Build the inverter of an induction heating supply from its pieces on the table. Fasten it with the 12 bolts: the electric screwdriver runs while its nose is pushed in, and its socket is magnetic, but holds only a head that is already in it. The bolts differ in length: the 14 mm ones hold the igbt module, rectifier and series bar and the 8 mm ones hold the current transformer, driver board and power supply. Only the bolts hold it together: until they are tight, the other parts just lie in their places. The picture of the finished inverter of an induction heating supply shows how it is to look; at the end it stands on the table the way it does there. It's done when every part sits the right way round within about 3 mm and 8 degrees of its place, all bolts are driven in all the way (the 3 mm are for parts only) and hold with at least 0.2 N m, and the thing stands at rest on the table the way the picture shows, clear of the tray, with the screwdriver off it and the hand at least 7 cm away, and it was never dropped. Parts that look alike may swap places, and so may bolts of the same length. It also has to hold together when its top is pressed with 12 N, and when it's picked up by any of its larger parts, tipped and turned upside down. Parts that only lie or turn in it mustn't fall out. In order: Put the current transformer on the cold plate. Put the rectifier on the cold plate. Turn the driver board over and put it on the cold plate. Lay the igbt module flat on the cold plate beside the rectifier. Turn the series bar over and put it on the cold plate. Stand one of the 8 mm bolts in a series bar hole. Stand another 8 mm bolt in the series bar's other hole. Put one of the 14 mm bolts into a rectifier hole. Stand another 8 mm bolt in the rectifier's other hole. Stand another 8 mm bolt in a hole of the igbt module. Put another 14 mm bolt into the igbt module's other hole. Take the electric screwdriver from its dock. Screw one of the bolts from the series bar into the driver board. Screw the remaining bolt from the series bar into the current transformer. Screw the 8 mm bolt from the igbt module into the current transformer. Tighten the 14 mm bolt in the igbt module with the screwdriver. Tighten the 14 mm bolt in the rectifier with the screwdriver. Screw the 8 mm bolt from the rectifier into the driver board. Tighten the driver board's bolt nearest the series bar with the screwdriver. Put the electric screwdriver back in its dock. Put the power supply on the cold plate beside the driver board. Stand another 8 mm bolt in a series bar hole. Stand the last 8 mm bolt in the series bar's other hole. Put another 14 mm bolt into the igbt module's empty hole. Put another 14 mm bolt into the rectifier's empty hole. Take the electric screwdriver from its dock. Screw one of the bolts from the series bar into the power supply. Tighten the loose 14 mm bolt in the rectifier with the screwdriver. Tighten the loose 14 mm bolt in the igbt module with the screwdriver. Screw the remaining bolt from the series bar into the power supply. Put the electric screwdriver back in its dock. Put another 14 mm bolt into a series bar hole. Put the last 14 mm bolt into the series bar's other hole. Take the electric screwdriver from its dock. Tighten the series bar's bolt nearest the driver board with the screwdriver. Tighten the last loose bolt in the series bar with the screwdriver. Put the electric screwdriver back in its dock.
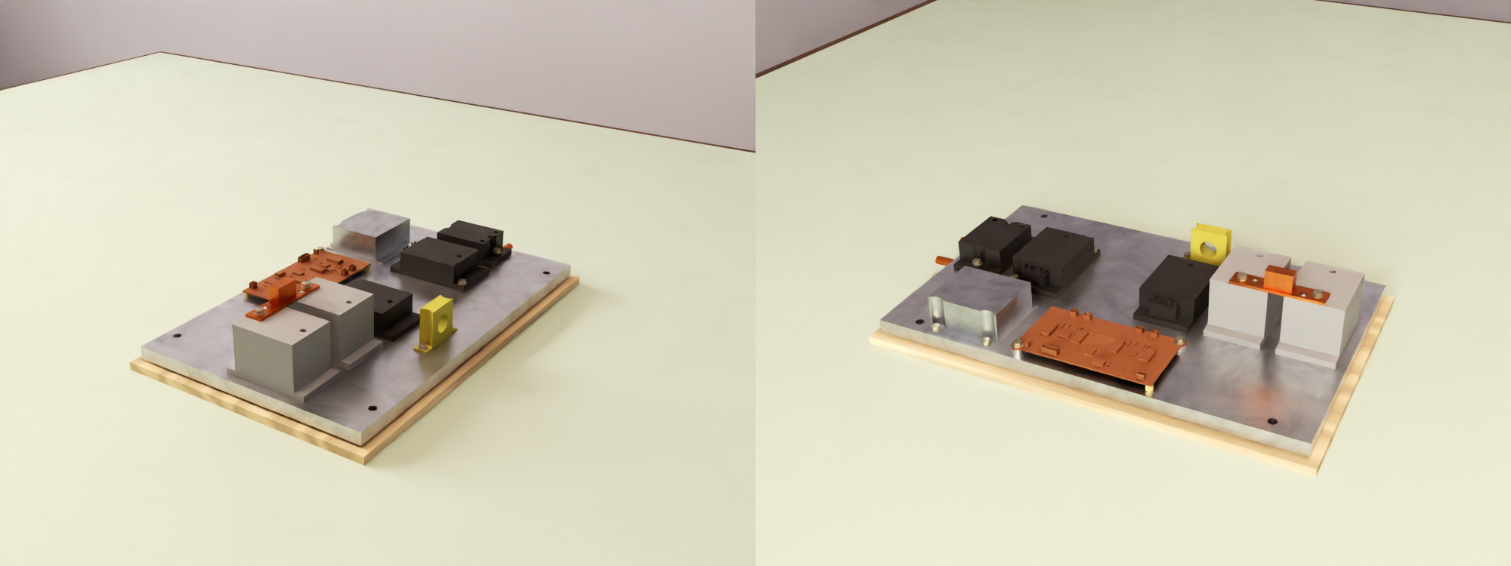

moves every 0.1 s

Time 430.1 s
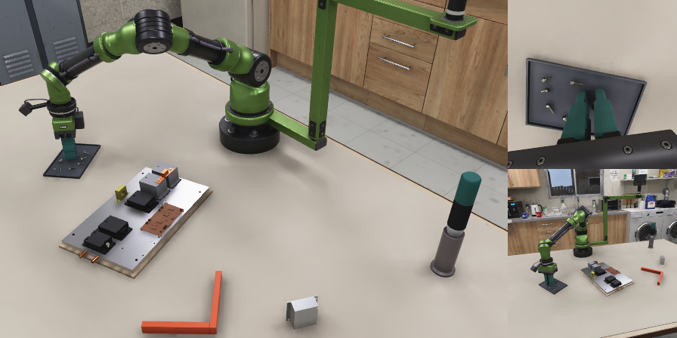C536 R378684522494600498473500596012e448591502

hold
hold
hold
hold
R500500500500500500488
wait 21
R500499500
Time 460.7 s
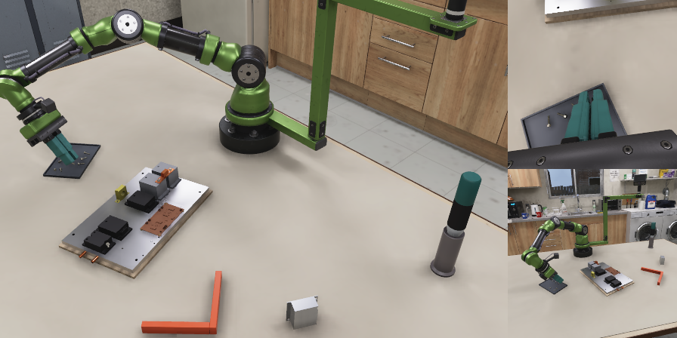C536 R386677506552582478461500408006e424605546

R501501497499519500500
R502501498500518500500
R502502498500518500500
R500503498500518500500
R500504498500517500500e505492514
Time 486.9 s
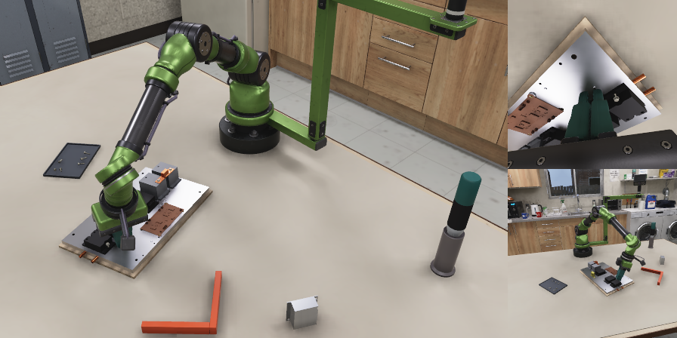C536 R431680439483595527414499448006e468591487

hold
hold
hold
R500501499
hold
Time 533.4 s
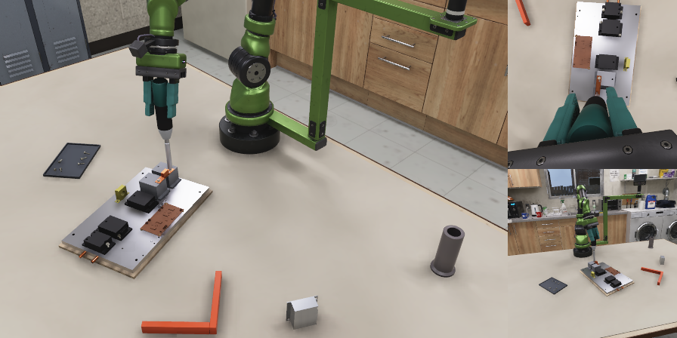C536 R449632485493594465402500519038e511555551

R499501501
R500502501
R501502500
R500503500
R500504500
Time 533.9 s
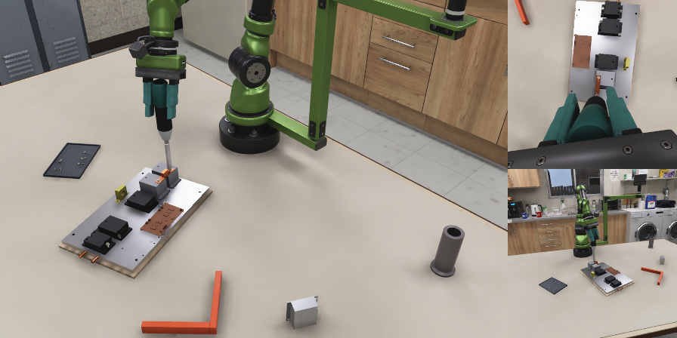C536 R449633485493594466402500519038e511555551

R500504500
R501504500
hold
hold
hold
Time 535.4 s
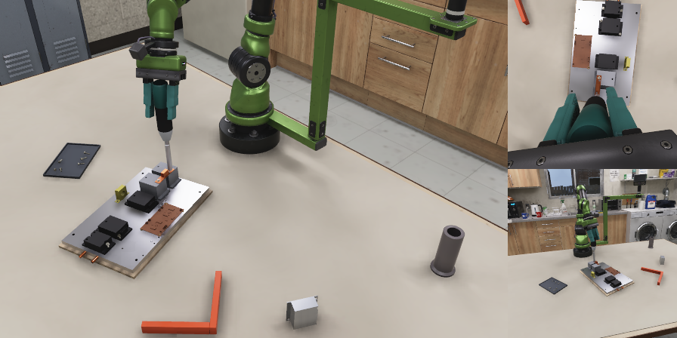C536 R449633485493594466402500519038e511555551

hold
hold
hold
hold
hold
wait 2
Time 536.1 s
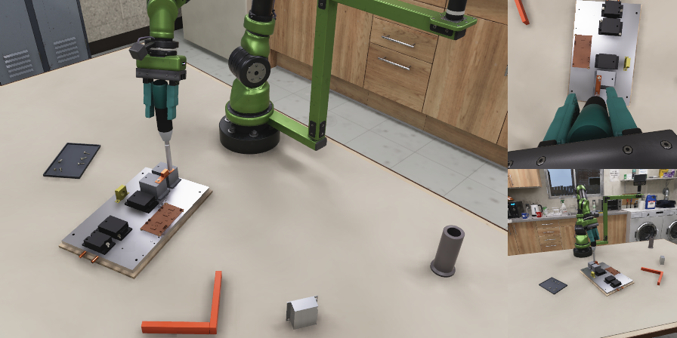C536 R449633485493594466402500519038e511555551

hold
hold
hold
hold
hold
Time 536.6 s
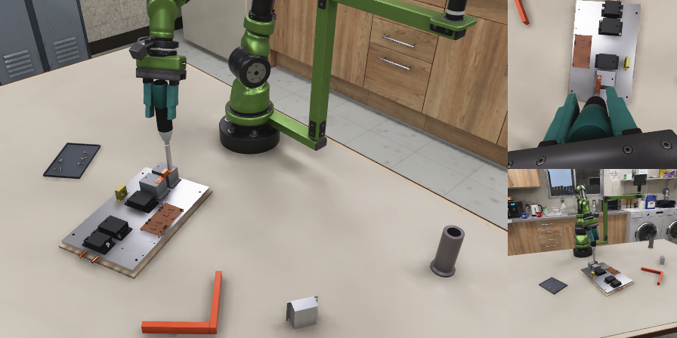C536 R449633485493594466402500519038e511555551

hold
hold
hold
hold
hold
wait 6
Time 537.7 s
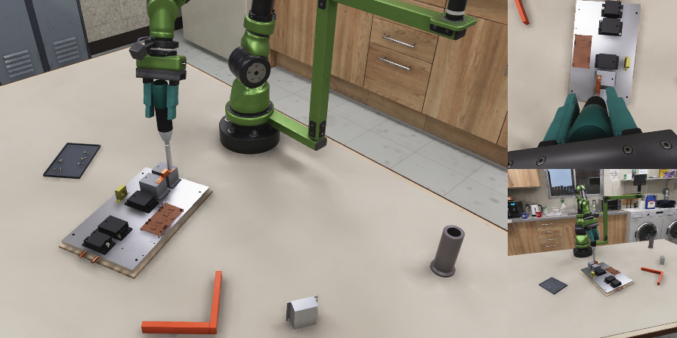C536 R449633485493594466402500519038e511555551

hold
hold
hold
hold
hold
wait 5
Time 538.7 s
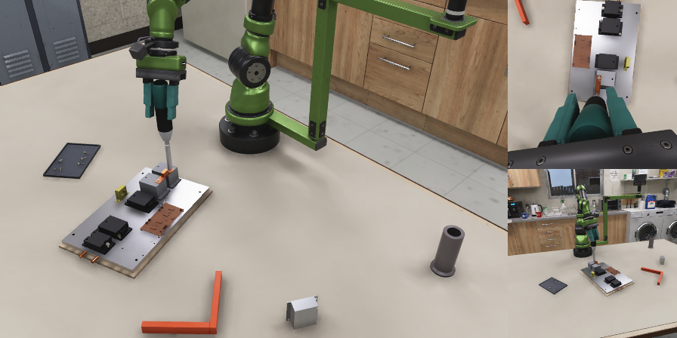C536 R449633485493594466402500519038e511555551

hold
hold
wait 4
R501497500
R501493500
R500489500
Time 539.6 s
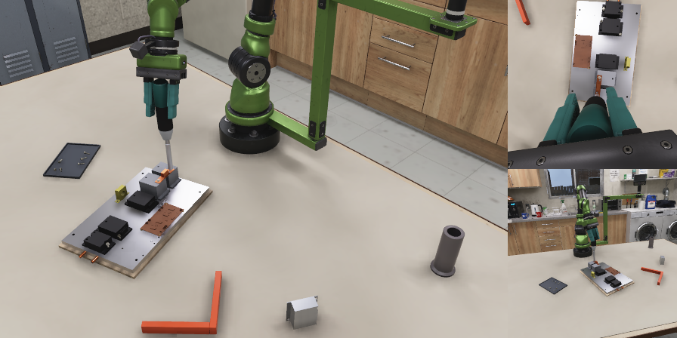C536 R450632485493594465402500519038e511555551

R499488500
R499487496
R500486491500499500500
R501490480500498499500
R501496468500497500500
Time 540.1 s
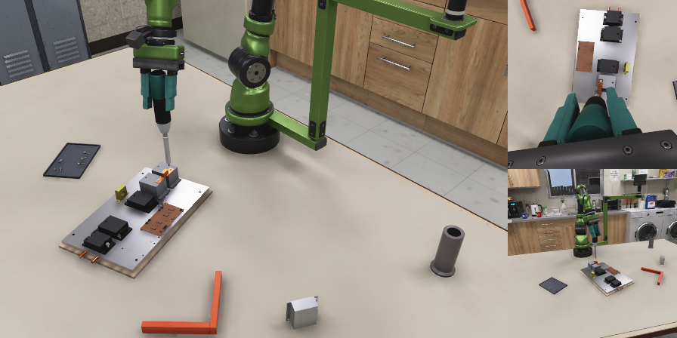C536 R450626481494594465402500518038e510555551

R501505463500497500500
R501513466500497500500
R500516477500497500500
R500514489
R500509497
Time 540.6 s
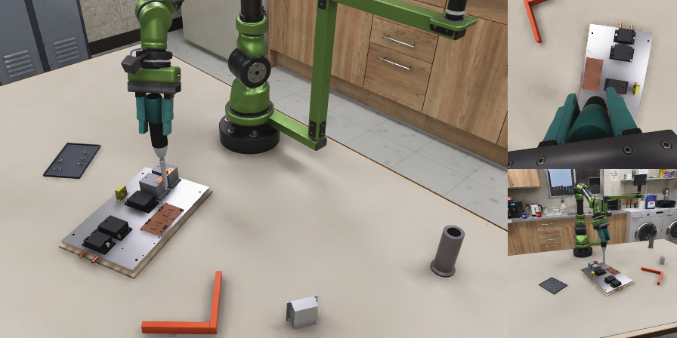C536 R450632466496594465401500513038e498554544

R501504500
hold
hold
hold
hold
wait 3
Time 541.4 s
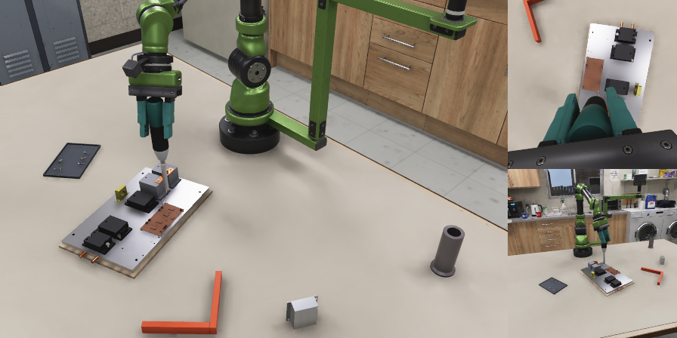C536 R450633466496594465401500513038e498554544

hold
hold
hold
hold
hold
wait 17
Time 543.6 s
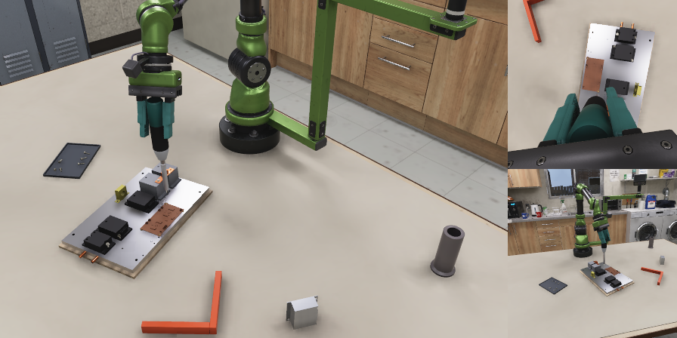C536 R450633466496594465401500513038e498554544

hold
hold
hold
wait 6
R499503498
R497510494
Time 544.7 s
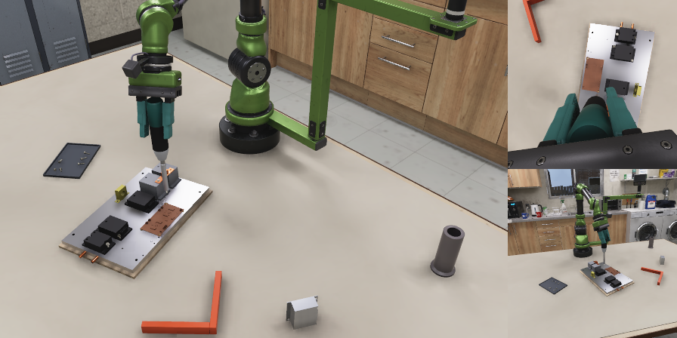C536 R450634466496594465401500513038e497554544

R497514494
R498513497
R499508500
hold
hold
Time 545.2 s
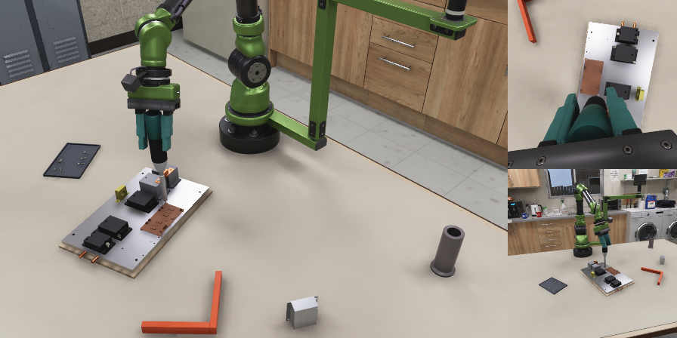C536 R449640464496594465401500513038e493554542

hold
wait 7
R500500499
hold
hold
R500500501
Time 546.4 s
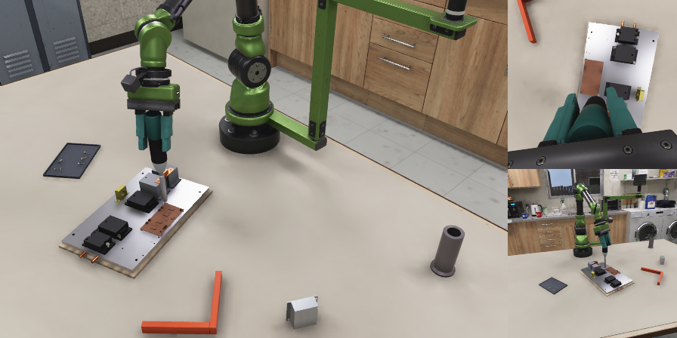C536 R449640464496594465401500513038e493554541

R500501501
R500502500
R500502500
R500502500
R500502500
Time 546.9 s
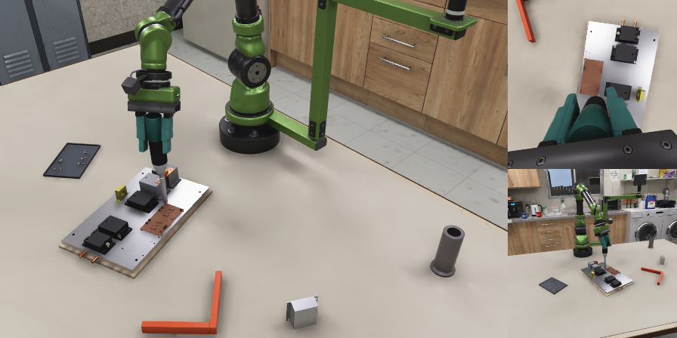C536 R449641464496594465401500513038e492554541

R500502500
R500502500
R500503500
hold
R500504501
hold
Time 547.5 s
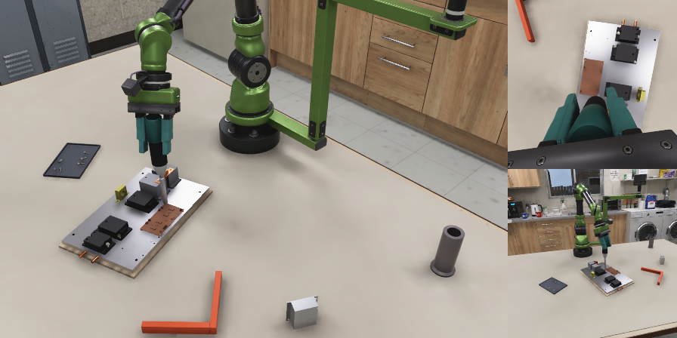C536 R449642464496594465401500513038e492554541

R500504500
hold
hold
R500504501
hold
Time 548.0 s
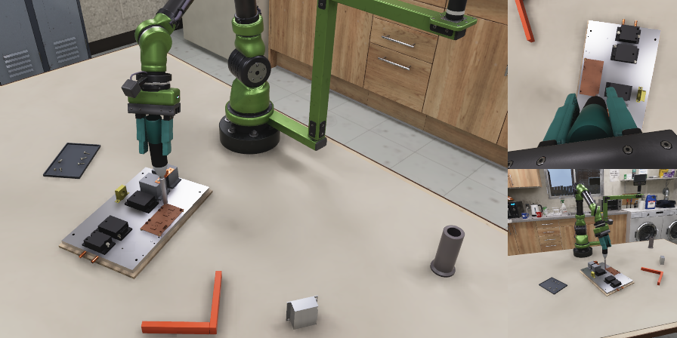C536 R449642464496594465401500513038e492554541

hold
hold
hold
hold
hold
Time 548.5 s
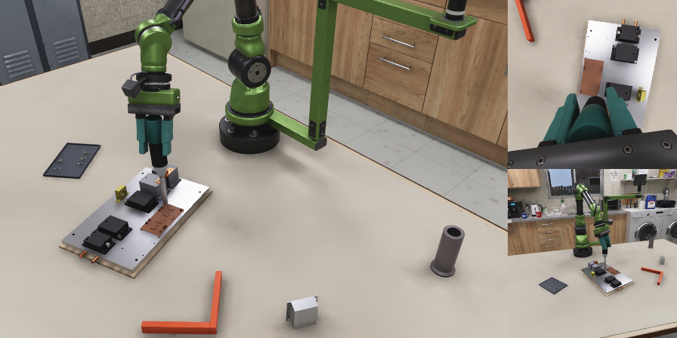C536 R449642464496594465401500513038e492554541

hold
hold
R500502500
R500500500
R500499500
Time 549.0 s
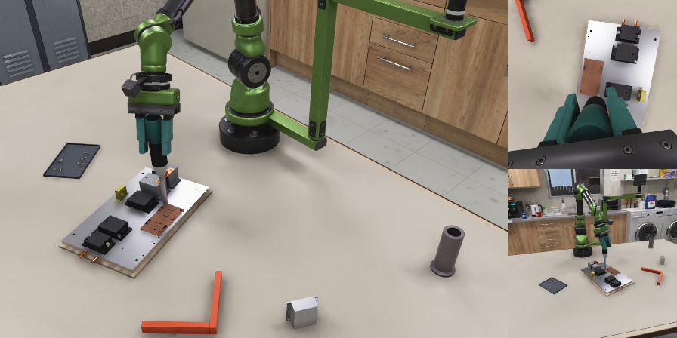C536 R449642464496594465401500513038e492554541

hold
R500500501
hold
R500500500
hold
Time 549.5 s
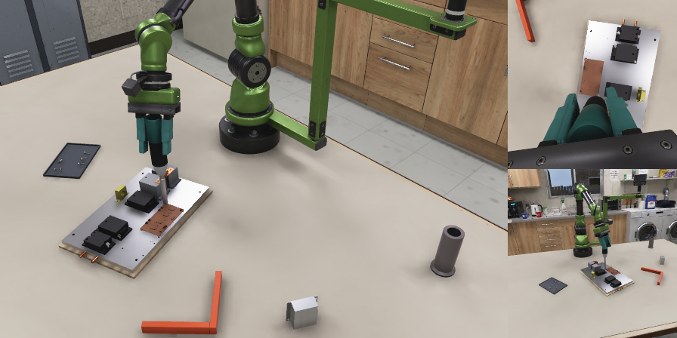C536 R449642464496594465401500513038e492554541

hold
hold
hold
hold
hold
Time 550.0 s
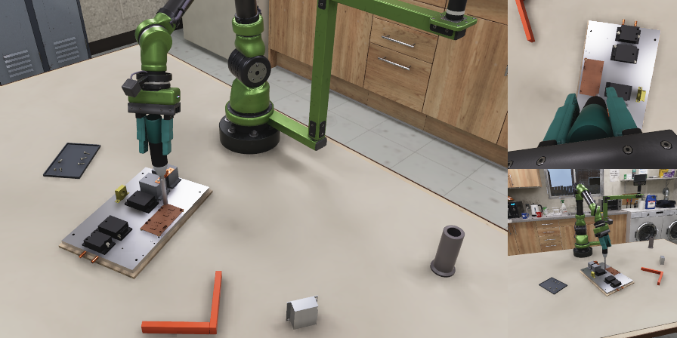C536 R449642464496594465401500513038e492554541

hold
hold
hold
hold
hold
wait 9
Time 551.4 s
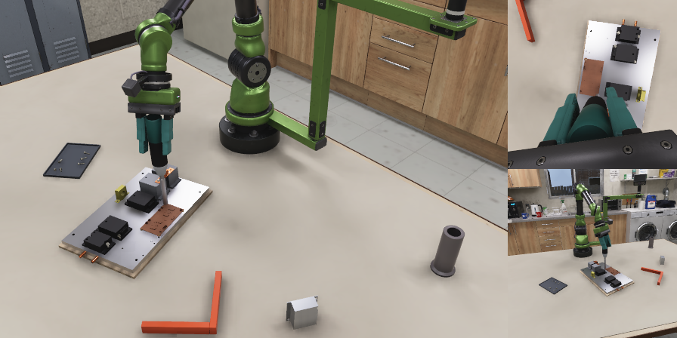C536 R449642464496594465401500513038e492554541

hold
hold
hold
hold
hold
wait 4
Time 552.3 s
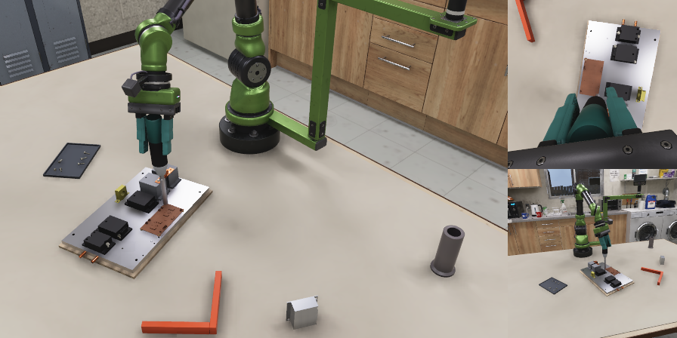C536 R449642464496594465401500513038e492554541

hold
hold
hold
hold
hold
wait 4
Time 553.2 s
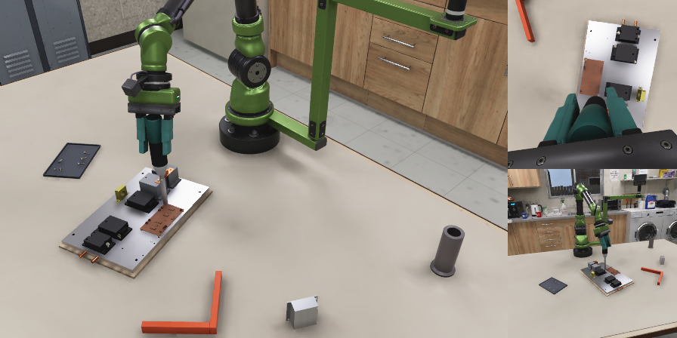C536 R449642464496594465401500513038e492554541

hold
hold
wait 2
R500498500
R500494500
R500490500
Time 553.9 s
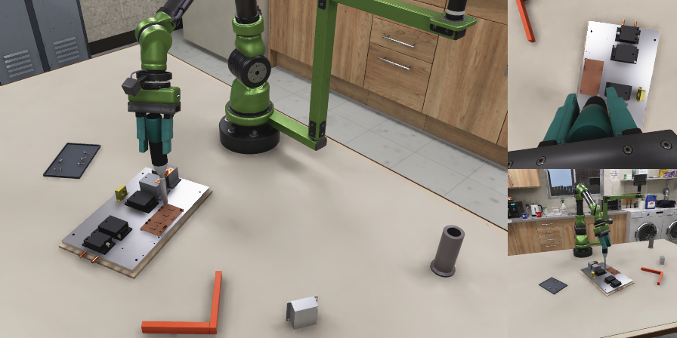C536 R449641464496594465401500513038e492554541

R500487500
R499485501
R499480504
R497475510500501500500
R494472521500503500500
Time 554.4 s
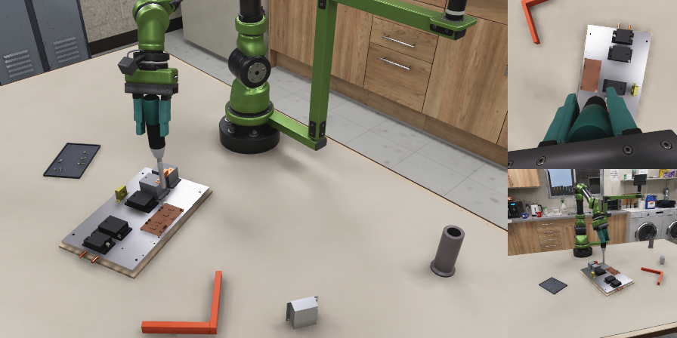C536 R448632466495594465401500514038e497554544

R492476526500504500500
R493485523500503500500
R495493516500502500500
hold
hold
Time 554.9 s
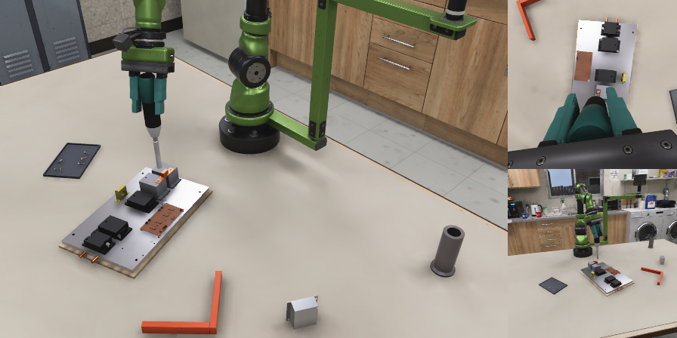C536 R445625476494594465402500518038e504554548

hold
hold
R500499501
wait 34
R500500499
R498504497
R496509495
R497512496
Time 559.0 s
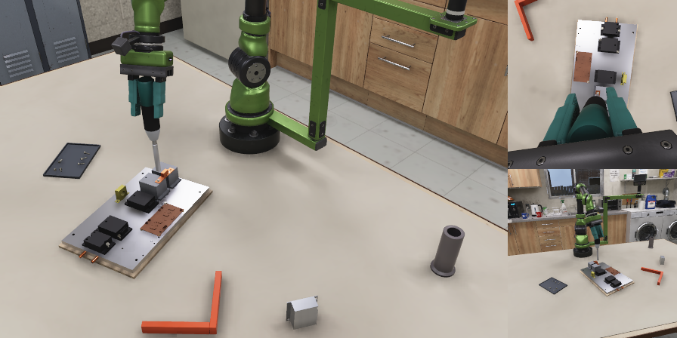C536 R444627475494594465402500518038e502554547

R499511497
R499509498
R499507499
hold
hold
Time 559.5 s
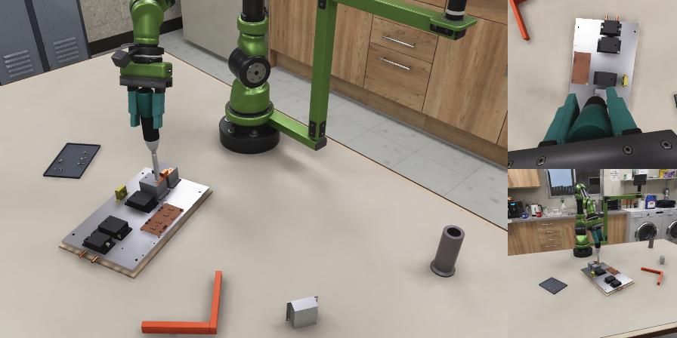C536 R444632474494594465402500518038e500554546

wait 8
R501500501
hold
hold
hold
R500500500
R500501500
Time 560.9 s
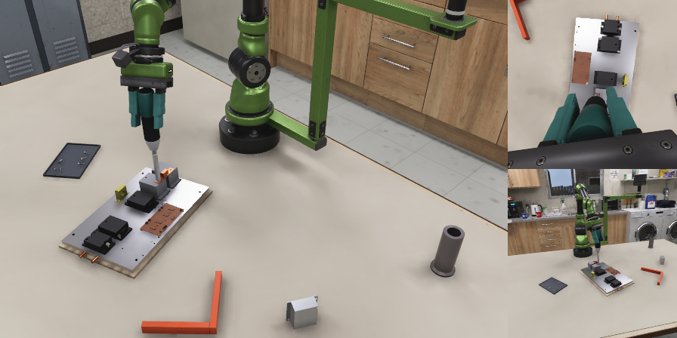C536 R444632474494594465402500518038e500554546

R500502500
R500503500
R500504500
R500504500
R500504500
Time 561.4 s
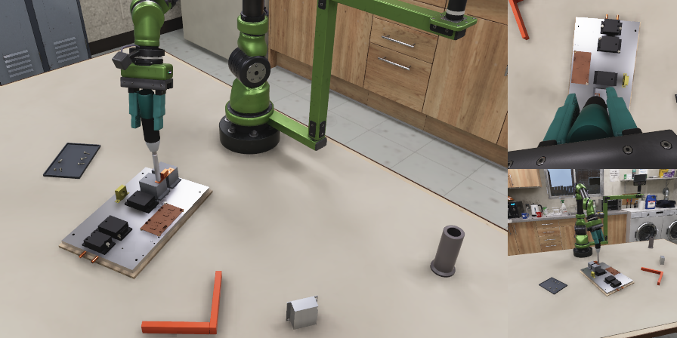C536 R444633474494594466402500518038e500554546

hold
hold
hold
R500501500
R500500500
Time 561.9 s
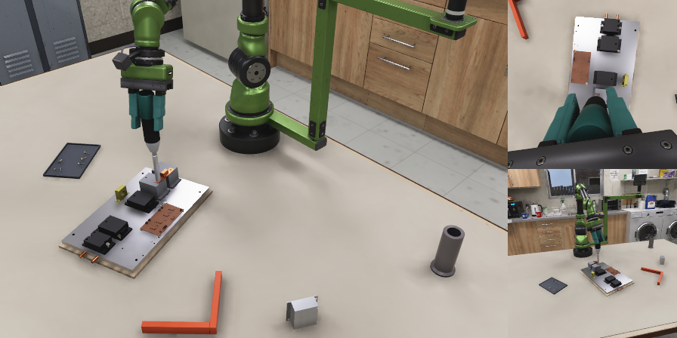C536 R444633474494594466402500518038e499554545

R501500500
R501500500
R501499500
hold
hold
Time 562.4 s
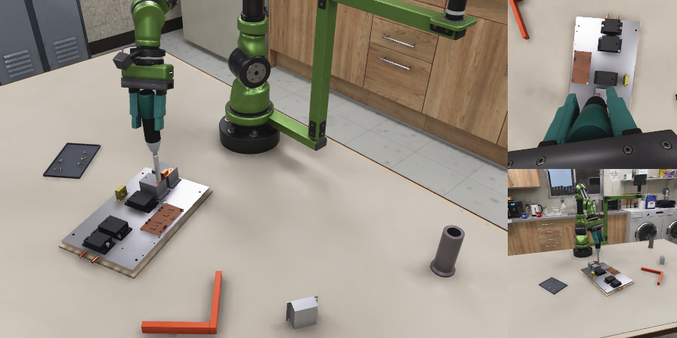C536 R444633474494594466402500518038e500554546

hold
hold
hold
hold
hold
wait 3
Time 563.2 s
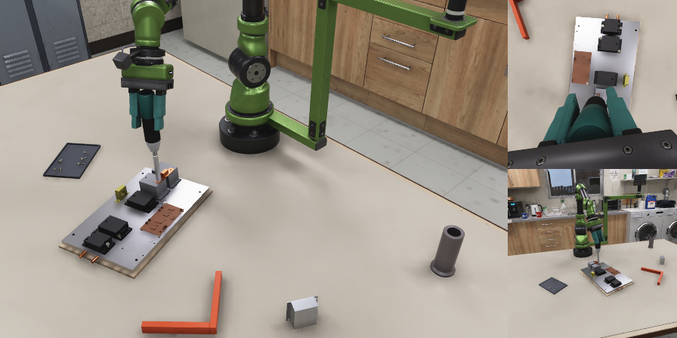C536 R444633474494594465402500518038e500554546

hold
hold
R500497500
R500494500
R500490500
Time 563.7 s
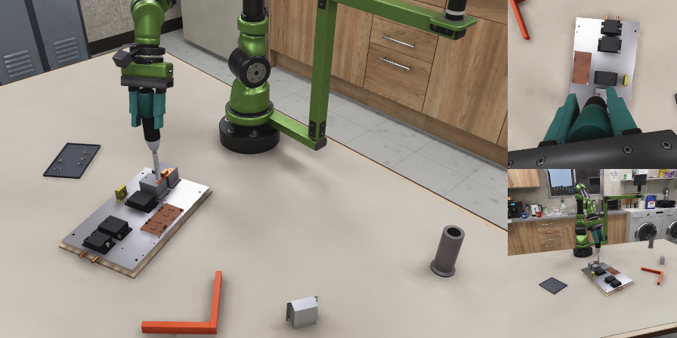C536 R444632474494594465402500518038e500554546

R500489500
R497490500500499500500
R491493501500497500500
R483497503500495500500
R474500505500494500500
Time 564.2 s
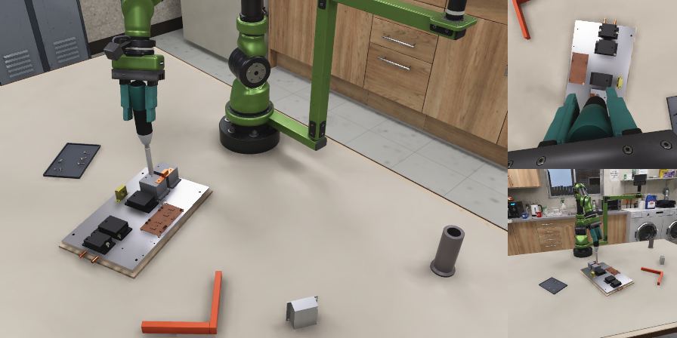C536 R439629475496594465401500513038e498554545

R469502506500493500500
R469504506500493500500
R474506504500494501500
R483506503500495501500
R491505502500497500500
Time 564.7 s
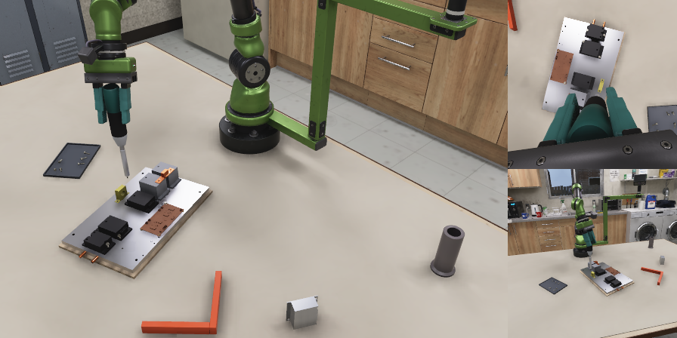C536 R426632477499594465400500502038e487555541

hold
hold
hold
hold
hold
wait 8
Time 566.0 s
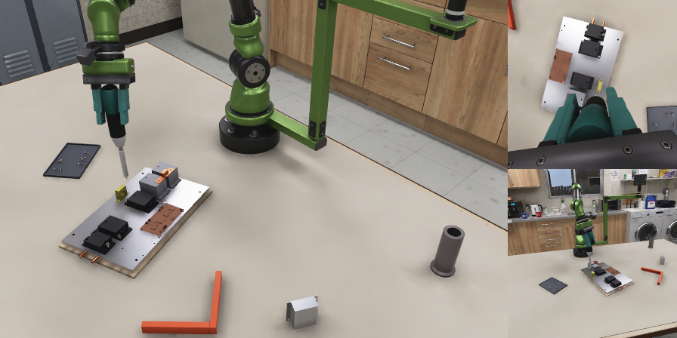C536 R425632477499594465400500502038e486555541

hold
hold
hold
hold
hold
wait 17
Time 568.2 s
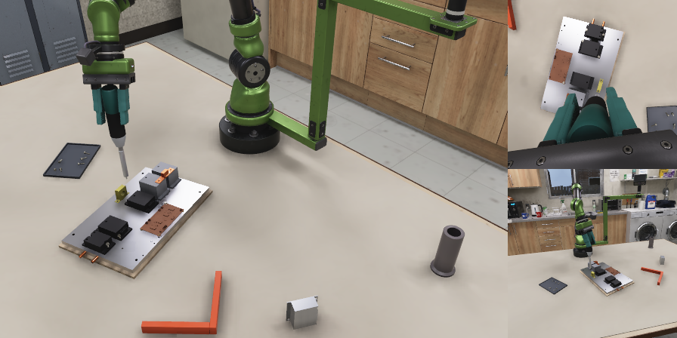C536 R425632477499594465400500502038e486555541

hold
hold
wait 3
R499504498
R499511496
R499514495
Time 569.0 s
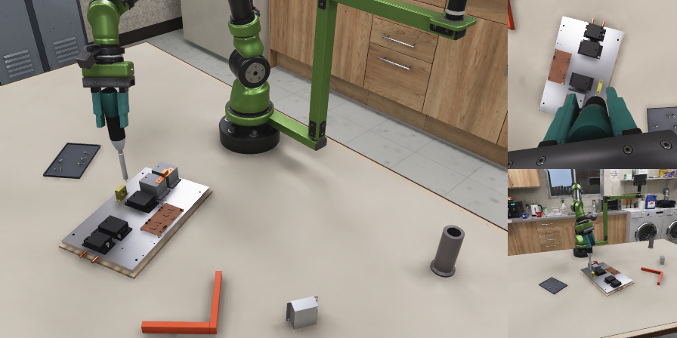C536 R425634476500594465400500502038e484555540

R499513497
R500511499
R500509500
R500505500
hold
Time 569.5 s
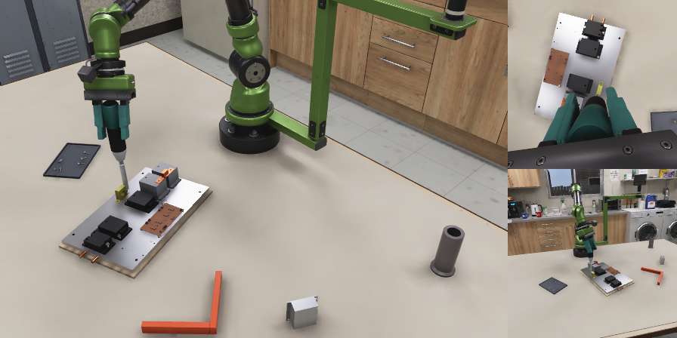C536 R425640475500594465400500502038e482556539

hold
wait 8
R499500500
hold
R499500500
hold
